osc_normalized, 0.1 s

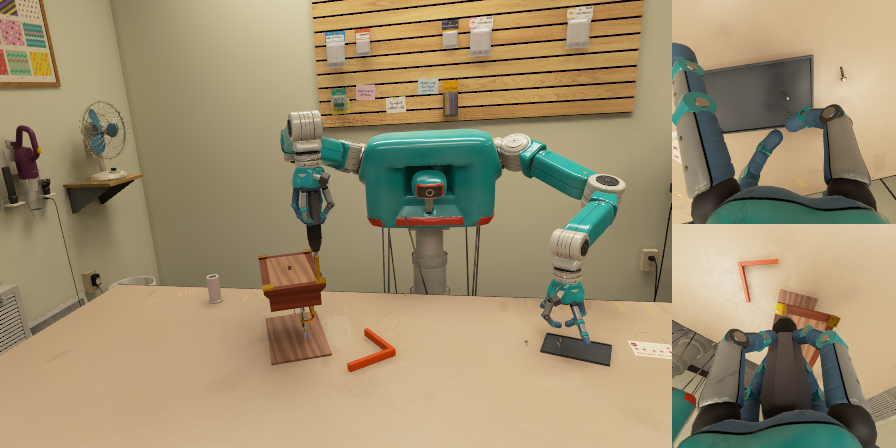R 606 -270 360, 0 1 -100, -18 -98 -1, 25, tips 0 -19 122, 19 0 122, 0 19 123, -17 0 122. L 517 317 49, 0 0 -100, 27 -96 0, 9, tips 0 11 111, 96 0 109, 0 -11 112, -96 0 109. Base. Camera 1654 -11 643, -95 -19 -27, -17 98 -7

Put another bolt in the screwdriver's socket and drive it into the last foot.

[0.000, 0.000, -0.004, 0.000, 0.000, 0.000, 0.84, 0.000, 0.000, 0.000, 0.000, 0.000, 0.000, 0.000, 0.000, 0.000, 0.000, 0.000, 0.000, 0.000, 0.000, 0.000, 0.000, 0.000, 0.000, 0.85, 0.000, 0.000, 0.000, 0.000, 0.000, 0.000, 0.000, 0.000, 0.000, 0.000, 0.000, 0.000, 0.000, 0.000, 0.000]
